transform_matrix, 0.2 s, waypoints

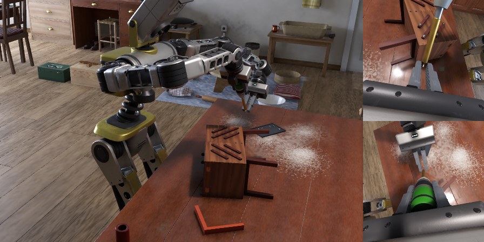R 402 135 316, 0 58 -81, 100 0 0, 37. L 402 231 195, -1 -75 -66, -100 0 1, 12. Base. Camera 987 -1352 885, -45 79 -41, 86 50 2
right matrix: 0.001 1.000 -0.001 0.402 0.813 0.000 0.582 0.135 0.582 -0.001 -0.813 0.316; gripper: 0.037
left matrix: 0.002 -1.000 -0.006 0.402 -0.658 0.003 -0.753 0.231 0.753 0.006 -0.658 0.195; gripper: 0.012
base: 0.000 0.000 0.000

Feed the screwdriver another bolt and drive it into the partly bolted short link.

right matrix: 0.001 1.000 0.000 0.403 0.820 -0.001 0.572 0.124 0.572 0.000 -0.820 0.326; gripper: 0.000
left matrix: 0.003 -1.000 0.001 0.401 -0.659 -0.002 -0.752 0.242 0.752 0.001 -0.659 0.200
base: -0.001 0.000 0.000
